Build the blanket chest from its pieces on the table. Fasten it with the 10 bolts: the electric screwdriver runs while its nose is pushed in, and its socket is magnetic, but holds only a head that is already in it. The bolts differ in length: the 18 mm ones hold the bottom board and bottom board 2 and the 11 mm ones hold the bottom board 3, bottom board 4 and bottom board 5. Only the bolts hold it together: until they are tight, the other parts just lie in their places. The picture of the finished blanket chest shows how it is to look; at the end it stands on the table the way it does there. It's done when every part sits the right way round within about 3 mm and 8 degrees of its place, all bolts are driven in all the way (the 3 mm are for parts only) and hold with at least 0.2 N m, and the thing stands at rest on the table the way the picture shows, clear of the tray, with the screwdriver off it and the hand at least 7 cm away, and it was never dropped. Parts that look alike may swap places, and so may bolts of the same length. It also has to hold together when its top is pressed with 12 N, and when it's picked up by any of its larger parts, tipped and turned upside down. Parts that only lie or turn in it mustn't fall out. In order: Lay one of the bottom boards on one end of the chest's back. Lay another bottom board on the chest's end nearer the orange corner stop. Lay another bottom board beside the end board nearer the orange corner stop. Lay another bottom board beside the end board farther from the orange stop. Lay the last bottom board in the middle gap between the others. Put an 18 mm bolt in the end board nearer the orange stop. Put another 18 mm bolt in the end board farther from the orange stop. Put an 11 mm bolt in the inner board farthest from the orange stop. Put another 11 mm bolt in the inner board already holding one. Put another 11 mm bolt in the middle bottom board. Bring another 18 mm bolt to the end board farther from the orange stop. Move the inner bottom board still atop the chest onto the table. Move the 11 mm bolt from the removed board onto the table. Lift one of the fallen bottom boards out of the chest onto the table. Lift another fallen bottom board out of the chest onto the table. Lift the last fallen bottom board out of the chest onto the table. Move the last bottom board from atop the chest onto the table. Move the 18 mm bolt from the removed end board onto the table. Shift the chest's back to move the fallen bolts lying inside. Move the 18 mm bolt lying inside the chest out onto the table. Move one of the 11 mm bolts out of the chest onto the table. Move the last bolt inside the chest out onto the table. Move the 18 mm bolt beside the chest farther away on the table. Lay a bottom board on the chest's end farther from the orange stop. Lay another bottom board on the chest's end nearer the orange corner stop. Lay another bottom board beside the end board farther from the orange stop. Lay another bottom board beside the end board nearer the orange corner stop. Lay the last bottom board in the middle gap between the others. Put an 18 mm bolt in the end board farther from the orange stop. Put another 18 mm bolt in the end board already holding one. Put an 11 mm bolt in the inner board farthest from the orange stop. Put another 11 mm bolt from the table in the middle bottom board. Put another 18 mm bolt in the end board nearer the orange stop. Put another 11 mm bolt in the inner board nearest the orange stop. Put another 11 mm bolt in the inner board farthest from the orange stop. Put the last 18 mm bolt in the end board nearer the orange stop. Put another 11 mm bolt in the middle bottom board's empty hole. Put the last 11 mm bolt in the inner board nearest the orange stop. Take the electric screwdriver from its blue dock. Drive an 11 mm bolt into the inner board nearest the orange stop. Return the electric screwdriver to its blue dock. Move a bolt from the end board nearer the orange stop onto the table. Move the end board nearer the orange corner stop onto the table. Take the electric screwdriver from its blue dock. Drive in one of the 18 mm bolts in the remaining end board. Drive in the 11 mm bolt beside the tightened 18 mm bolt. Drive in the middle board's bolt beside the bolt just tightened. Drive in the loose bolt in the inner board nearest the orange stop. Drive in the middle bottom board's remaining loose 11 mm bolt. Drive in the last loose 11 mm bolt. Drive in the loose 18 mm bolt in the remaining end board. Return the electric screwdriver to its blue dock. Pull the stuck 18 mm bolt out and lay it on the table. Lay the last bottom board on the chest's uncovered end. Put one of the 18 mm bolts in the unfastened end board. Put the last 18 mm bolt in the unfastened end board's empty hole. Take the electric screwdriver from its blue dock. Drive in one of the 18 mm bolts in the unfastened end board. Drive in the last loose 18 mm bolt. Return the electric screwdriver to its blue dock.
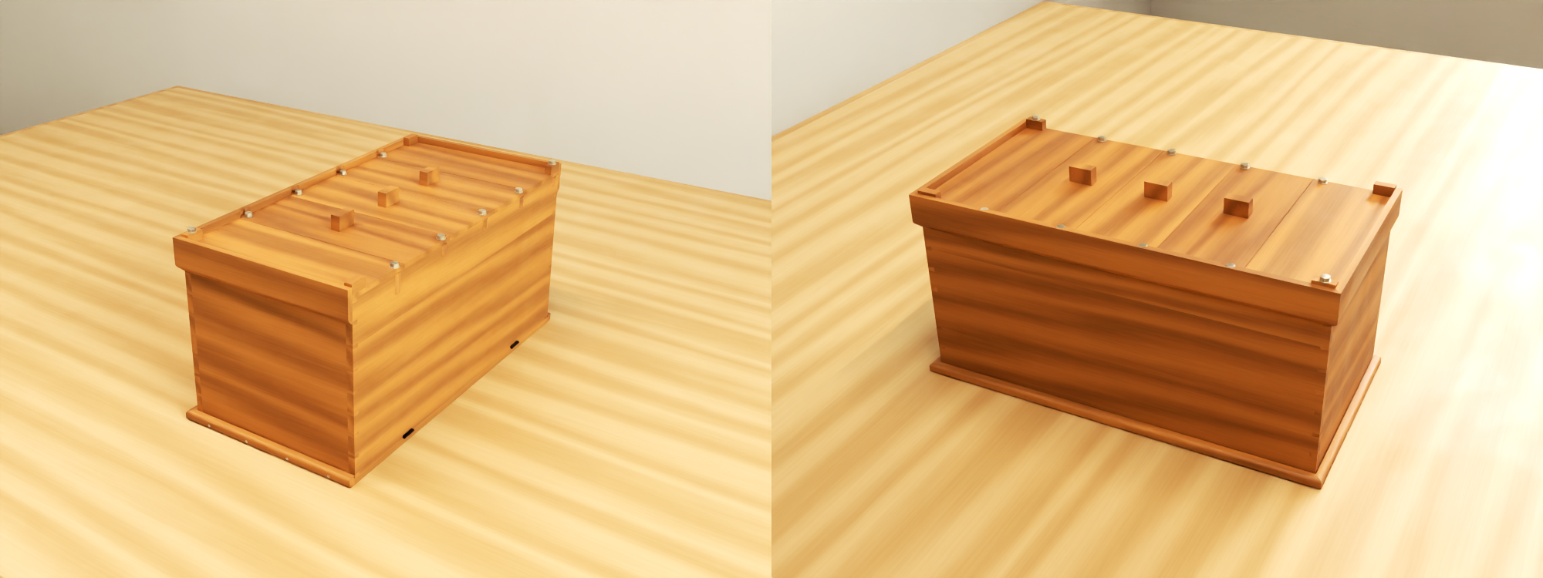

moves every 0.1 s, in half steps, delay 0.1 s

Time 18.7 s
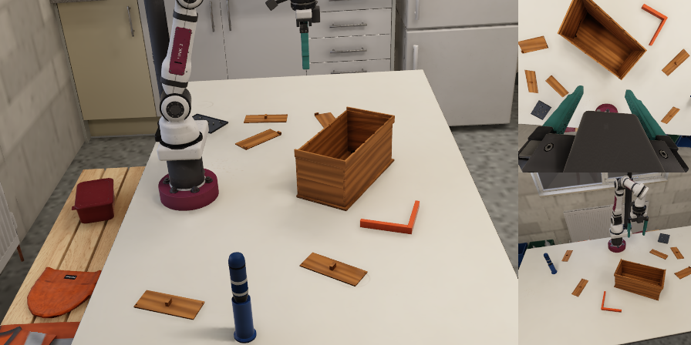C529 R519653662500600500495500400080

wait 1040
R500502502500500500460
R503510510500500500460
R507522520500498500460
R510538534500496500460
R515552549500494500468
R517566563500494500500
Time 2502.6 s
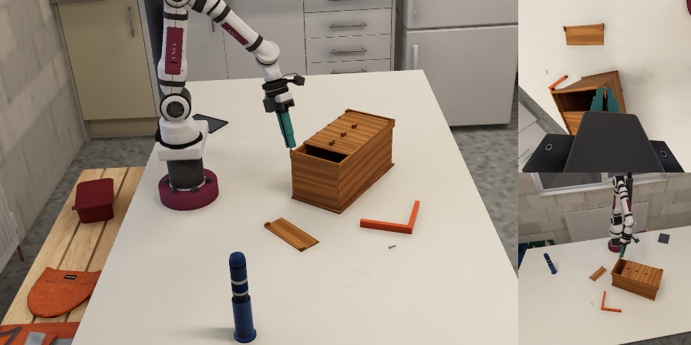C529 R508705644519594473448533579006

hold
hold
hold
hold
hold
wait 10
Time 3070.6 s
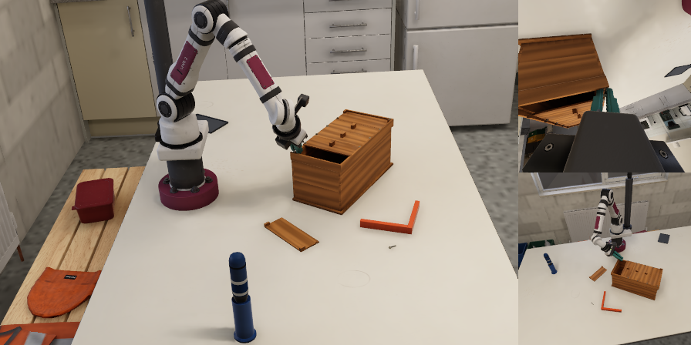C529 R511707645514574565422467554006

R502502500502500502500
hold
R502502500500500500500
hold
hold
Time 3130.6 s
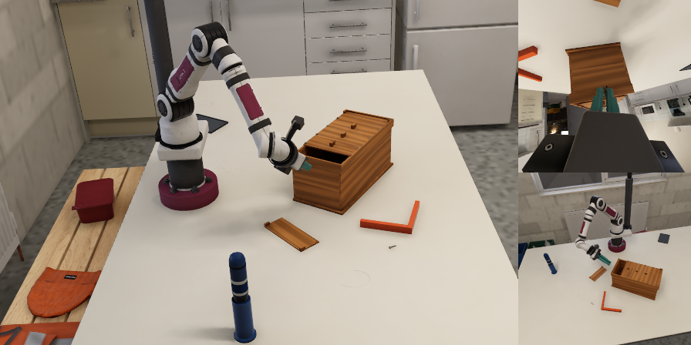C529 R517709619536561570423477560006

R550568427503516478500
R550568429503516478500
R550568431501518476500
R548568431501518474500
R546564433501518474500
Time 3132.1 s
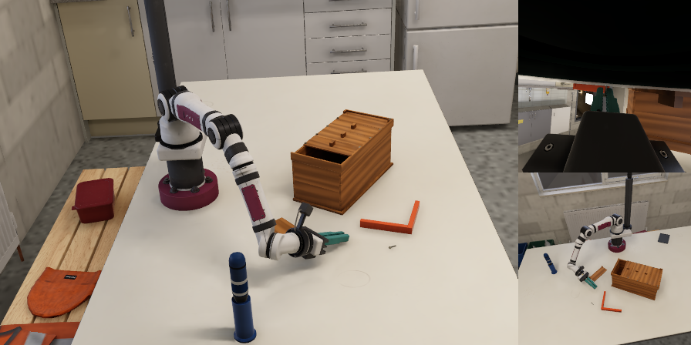C529 R537741589571537560435500576006

R498504498498500500500
hold
hold
hold
hold
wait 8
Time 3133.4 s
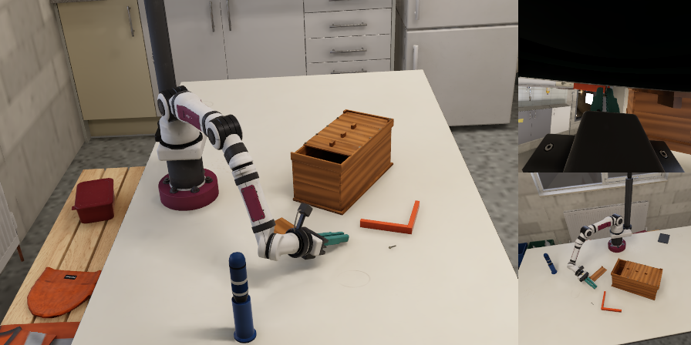C529 R536741588571537560435501576006

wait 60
R498504502500500500509
hold
hold
R500504502
R500504502500500502514
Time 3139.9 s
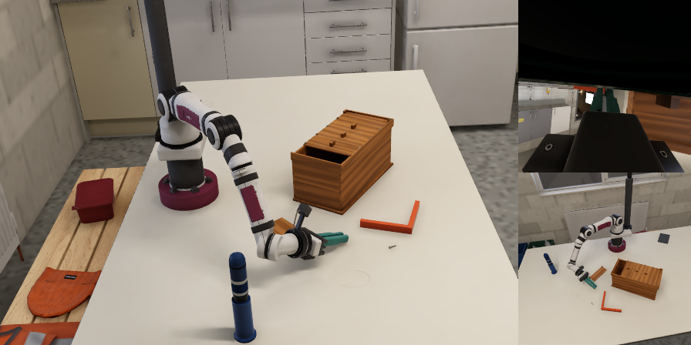C529 R536741588571537559436501577007

R500504502500500502510
hold
R500500500
hold
hold
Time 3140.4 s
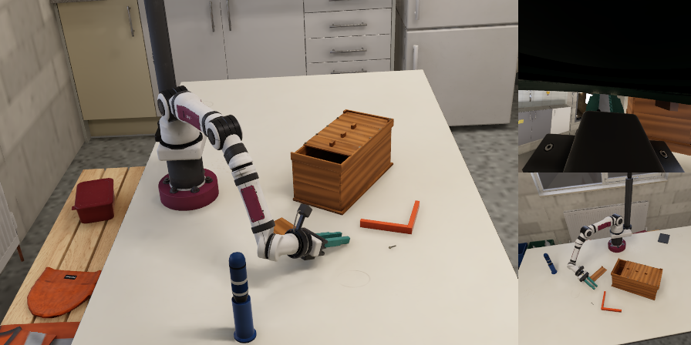C529 R536742588571538559436501577017

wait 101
R500494500
R498488502498500502506
R490484507494500506500
R479480513489500515500
R459476520479500525500
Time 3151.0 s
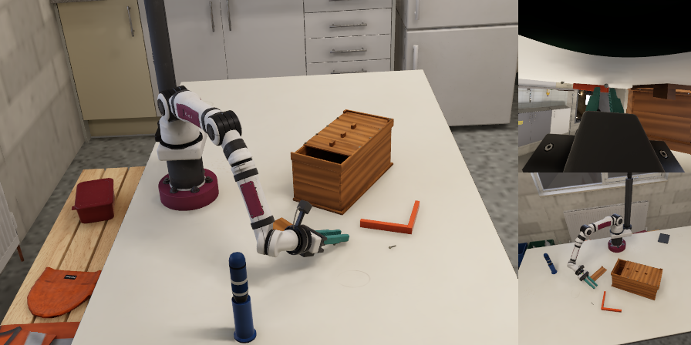C529 R535740589570540559436501577021

R437474527472502534500
R418476537468502540500
R406478541468500542500
R396482546468500544500
R394486548468500544500
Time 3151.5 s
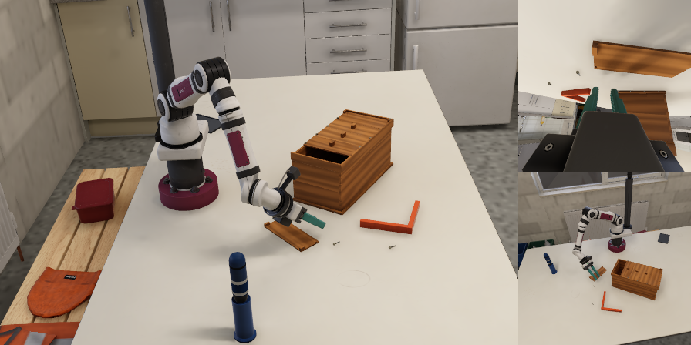C529 R516734598553574541438502579023

R398494546468500546500
R406504541470500546500
R422512532472500542500
R441514525478500533500
R463514516485500523500
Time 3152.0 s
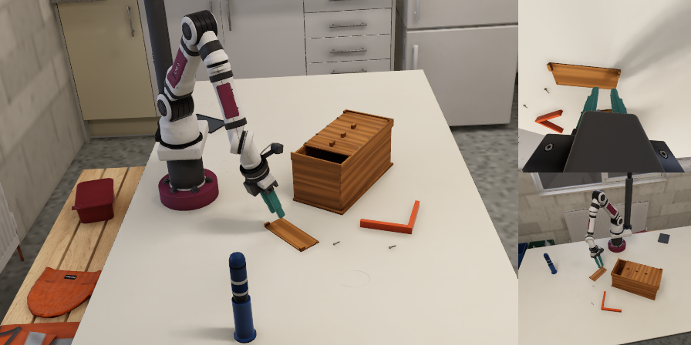C529 R494734607525595518439501580023

R480512509491500515500
hold
R498502502
hold
hold
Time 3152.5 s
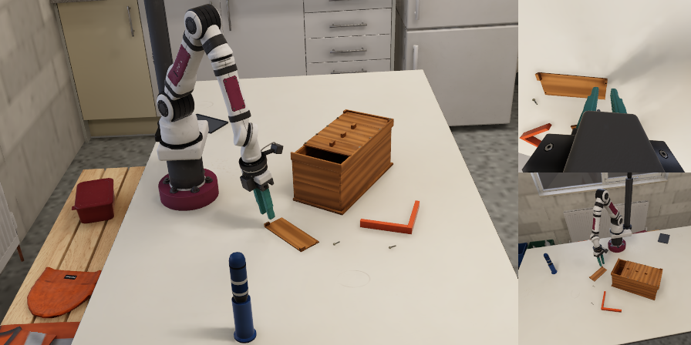C529 R489736610514598510440500580023

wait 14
R500500500500500500496
R500502500
R500506500
R500514502
R500520502
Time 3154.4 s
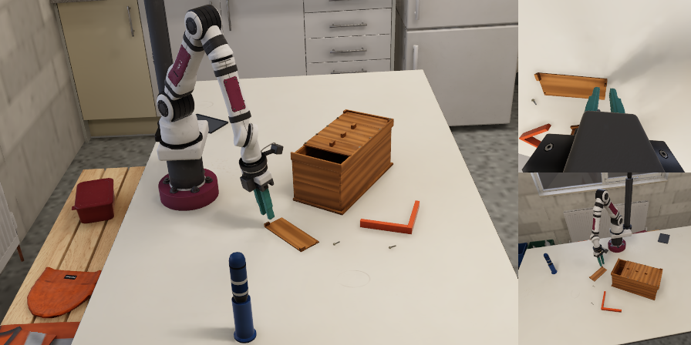C529 R489736610514598511439500580019

R498524502
R498526500
R498522500
R498514502
R498508502
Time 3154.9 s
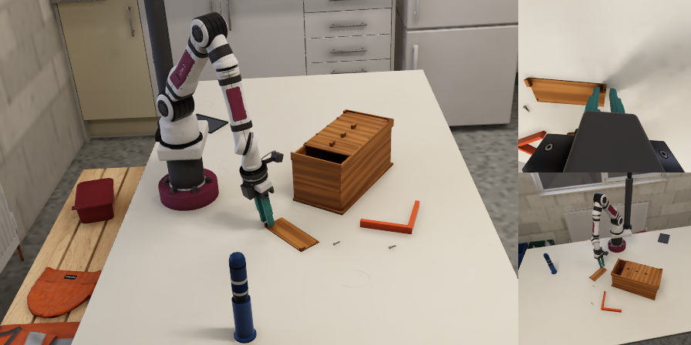C529 R489742610514598511439500580019

hold
hold
R500502500500500500482
hold
hold
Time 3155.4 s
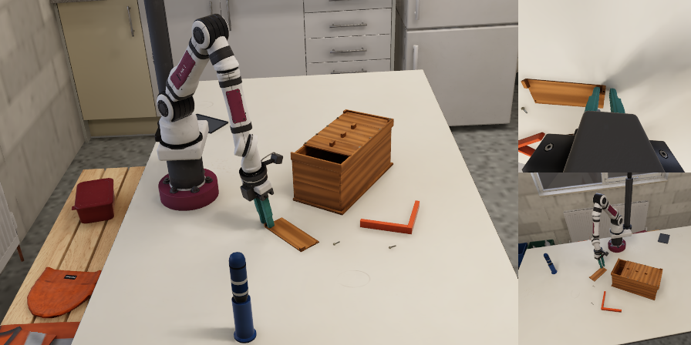C529 R489743610514598511440500580018

hold
hold
hold
hold
hold
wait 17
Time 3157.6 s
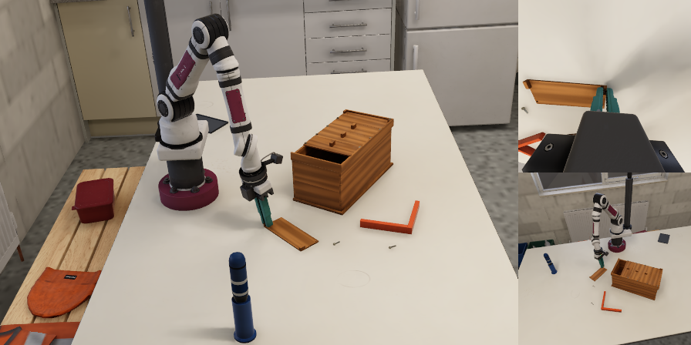C529 R489743610514598510440500580006

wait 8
R502496500
R502490502
R504474502
R504456502500498500500
R506436504500496500500
R508422508500494502500
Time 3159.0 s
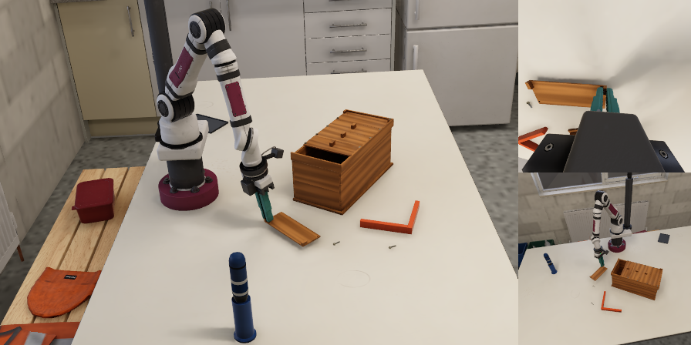C529 R489738610514598510439501579006

R513412515500494502500
R517406523502492500500
R522404531502490500500
R524406537502490500500
R528410545502490500500
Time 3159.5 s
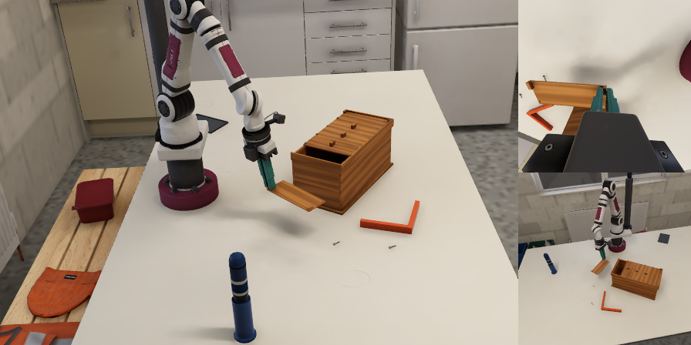C529 R493715615513599510434501575006

R533414552502488500500
R537426560504486500500
R544438564504486500500
R546460568504484500500
R544486574504482500500
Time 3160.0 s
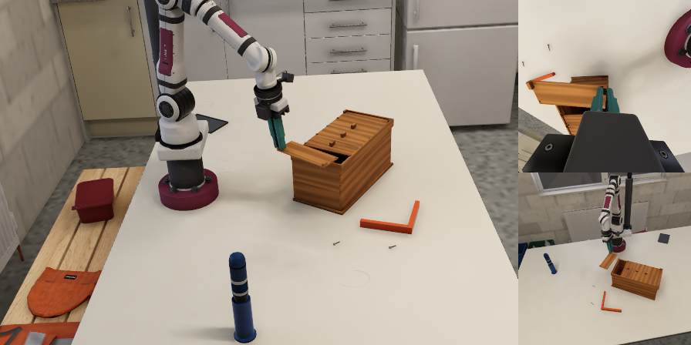C529 R503693630511599512426501567006

R538512564504484498500
R529530547502486498500
R518534527502490498500
R509528516
R502516506
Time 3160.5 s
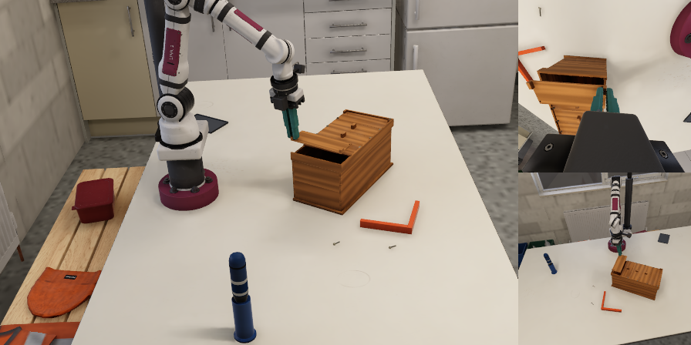C529 R510698643510599514418500558006

hold
hold
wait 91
R500502500
R500504500
R498508500500500498500
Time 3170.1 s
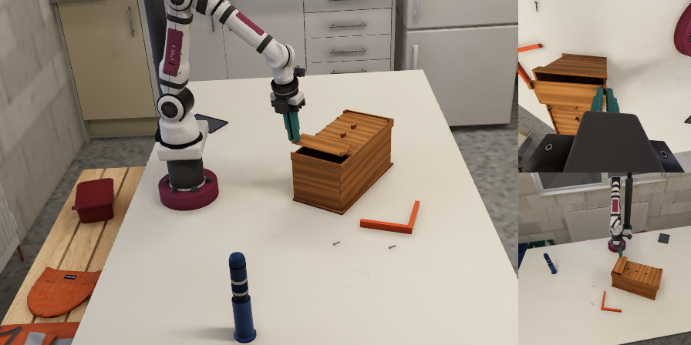C529 R510699643510598514418500558006

R498512500498502498500
R498516500498504496500
R498518500498504496500
R498516500498504496500
R498512500
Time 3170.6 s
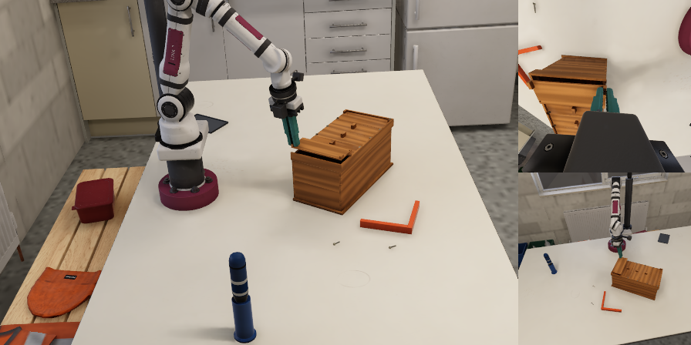C529 R509703643513598513419503559006

hold
R500502498
hold
R500500500
hold
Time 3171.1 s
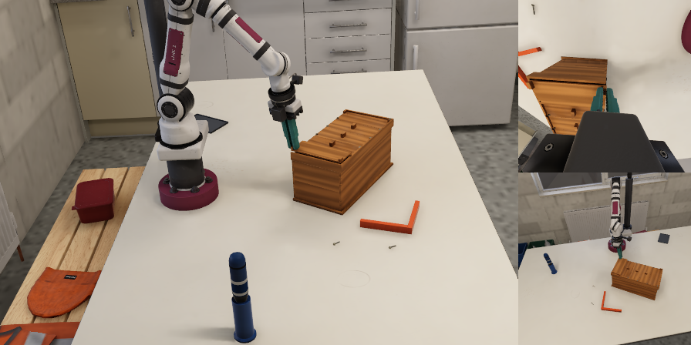C529 R509705643514598512420504560006

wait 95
R500502500
R500504500
R498504498498502498500
R498504498
R498504498
R500504498
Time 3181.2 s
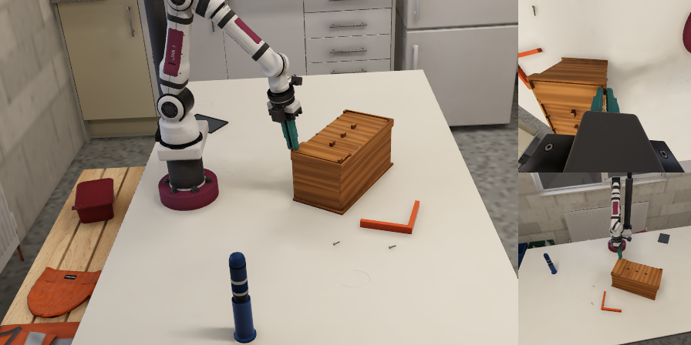C529 R509706643515598511421505561006

hold
R500502500
hold
hold
hold
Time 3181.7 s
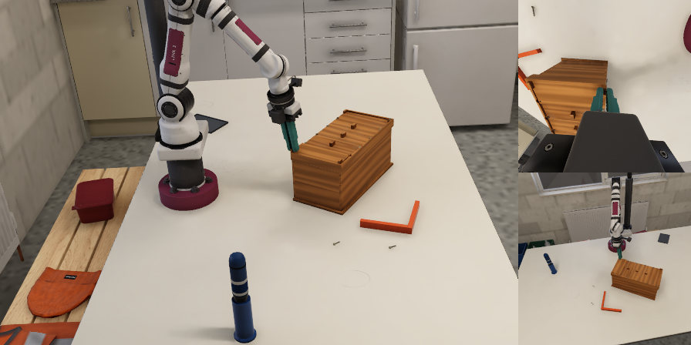C529 R509706643514598511421505561006

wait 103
R500502500
hold
R500502500
R500502500
R500504500502500502500
hold
R500504498
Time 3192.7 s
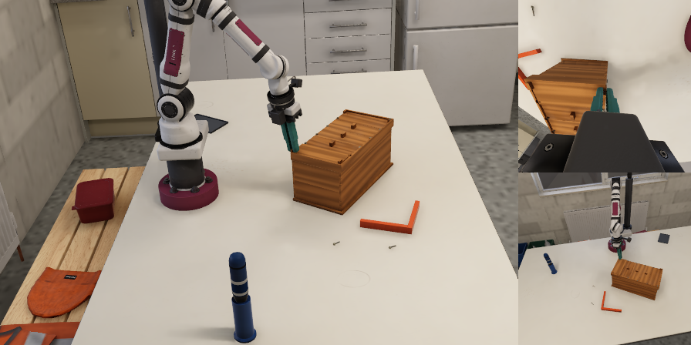C529 R509707642514598511421505561006

hold
hold
R498502500
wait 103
R500500500
hold
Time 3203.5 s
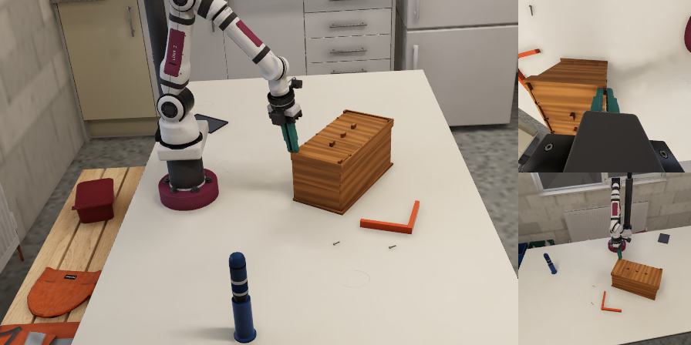C529 R509707642514598512421504561006

R502500498
hold
R502500498
R502500500
hold
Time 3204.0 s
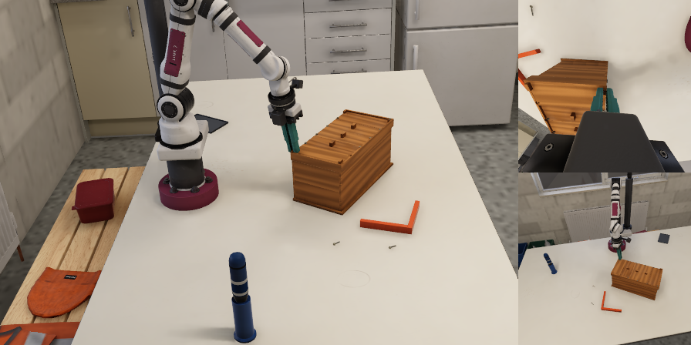C529 R509707642514598512421504561006

hold
hold
hold
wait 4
R500500500500500500509
hold
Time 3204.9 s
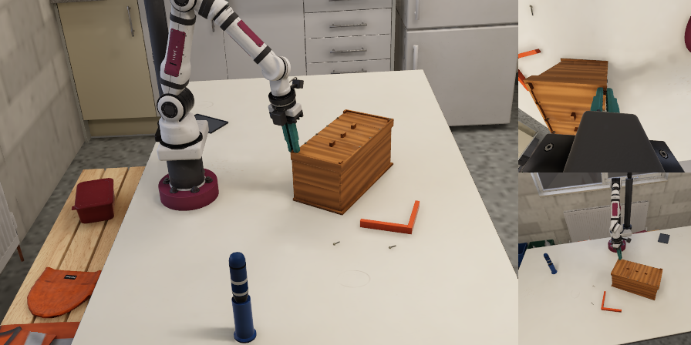C529 R509707642514598512421504561006

R500500500500500500514
R500500500500500500506
hold
hold
hold
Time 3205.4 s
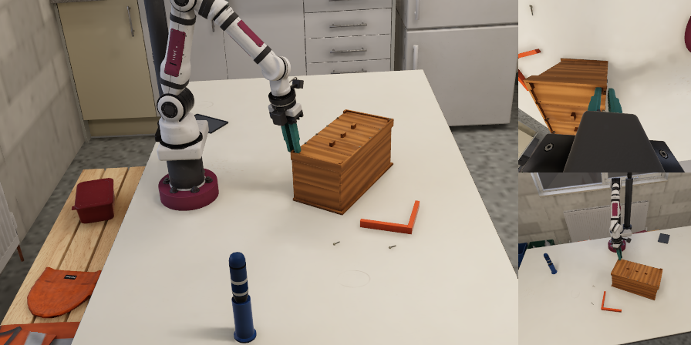C529 R509707642514598512421504561012

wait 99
R502496500
R502488500
R502476500
R500466498502500498510
R503460486508502496500
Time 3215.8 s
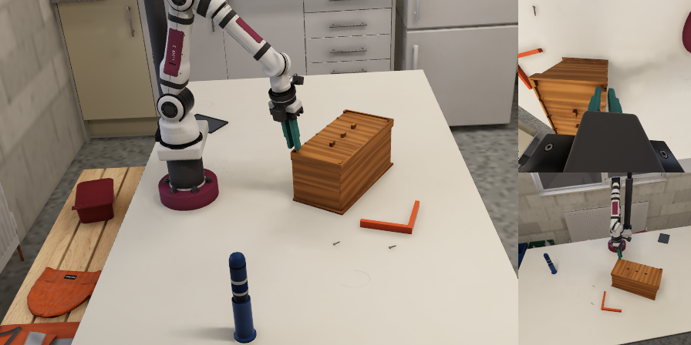C529 R509703642514598512421504561012

R508460470516504493500
R515476451524506491500
R522496435529508486500
R526520422529508482500
R527538416527508482500
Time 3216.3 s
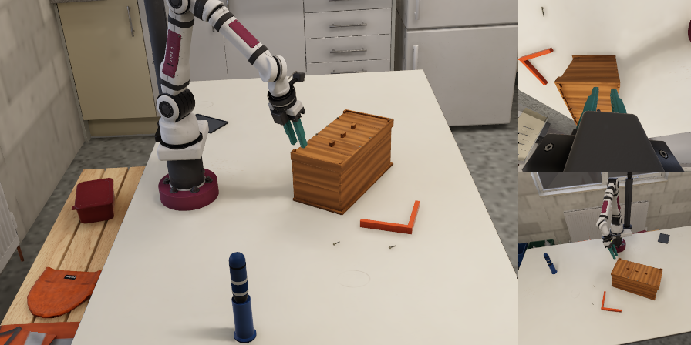C529 R513698631524593530424499565022

R526552418523508483500
R522562423521510483500
R522568427517510481500
R524572431515508481500
R526576430515508481500
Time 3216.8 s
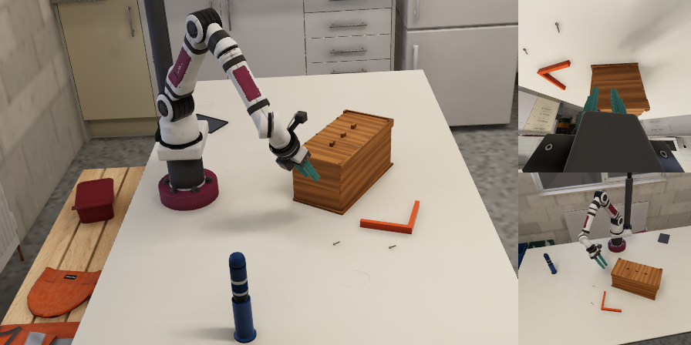C529 R519712610540580546428496569022

R524580429515510481500
R522578427517510479500
R520574425517512475500
R520568431515512475500
R519560441513512475500
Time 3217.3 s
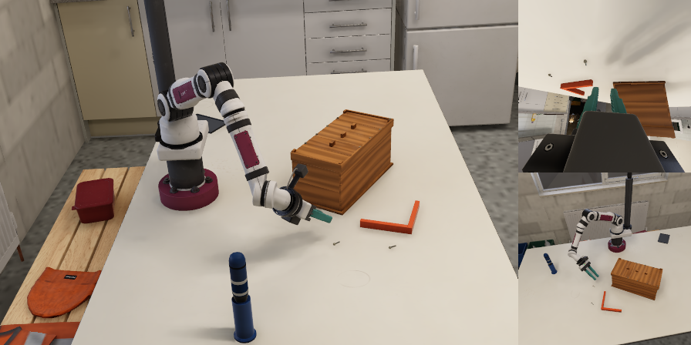C529 R525731591557562554432497574022

R516542457509512479500
R511524473507510486500
R507512488
R504506496500502498500
hold
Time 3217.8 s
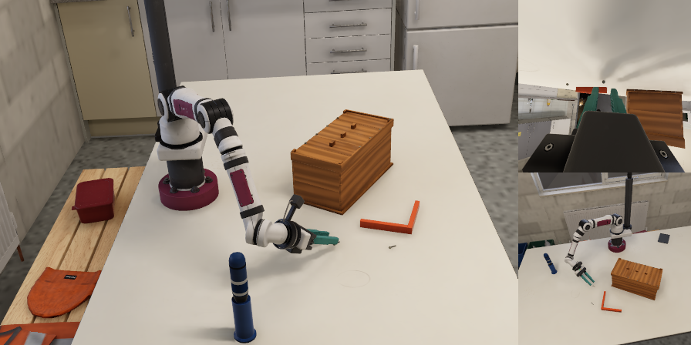C529 R528738583567550555437500578022

R500500500
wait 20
R500500500500500500488
R502502500
R504502500
R506506502500498500500
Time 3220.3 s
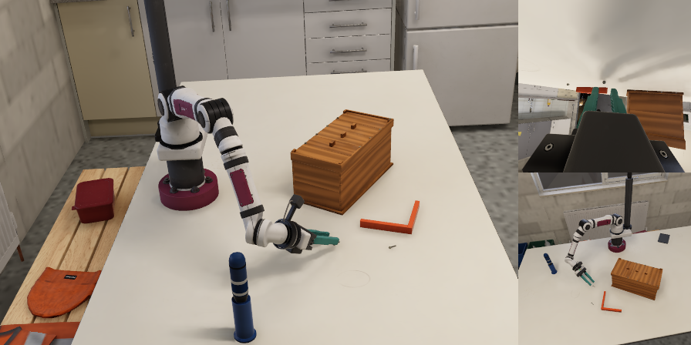C529 R528739583567550554437501578022

R506510506
R506512506500498500500
R506512504500498500500
R504512502
R502510502
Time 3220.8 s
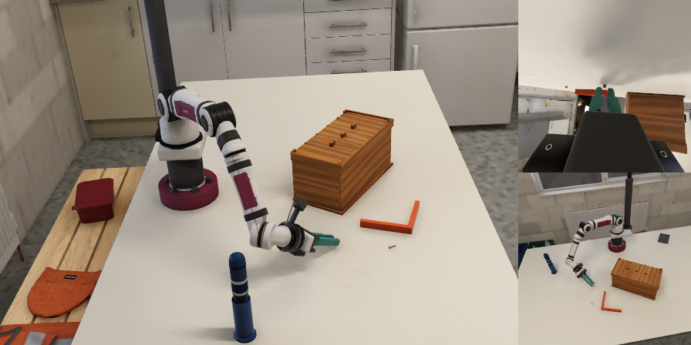C529 R530741584566550555436500577010

R502506502
hold
R500502500500500500490
hold
hold
hold
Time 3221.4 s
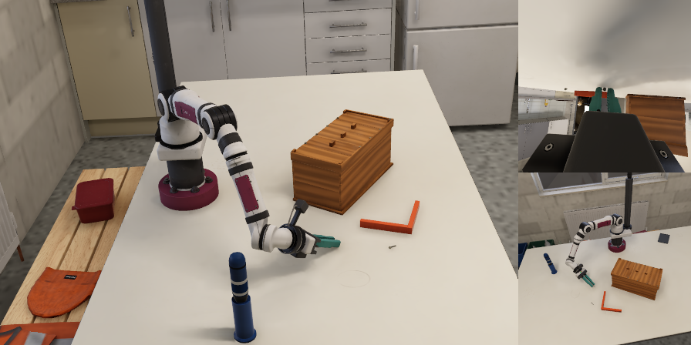C529 R530742584566550556436500576006

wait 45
R500496502
R500488504498498504500
R497476512495496512500
R491466521491494521500
R486456537488492531500
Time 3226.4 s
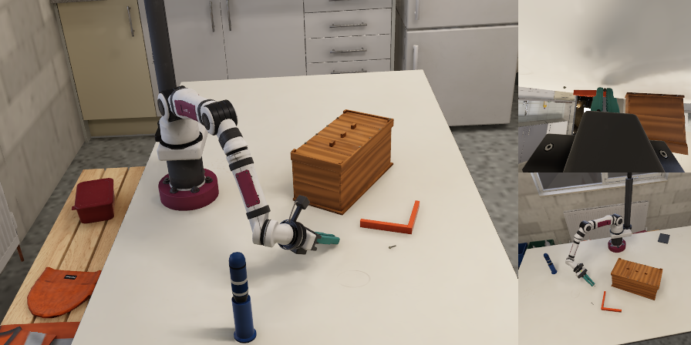C529 R530739586563555555435499576006

R481446549482490541500
R477440561478488545500
R476434567478488543500
R474432570478490539500
R472430570478492537500
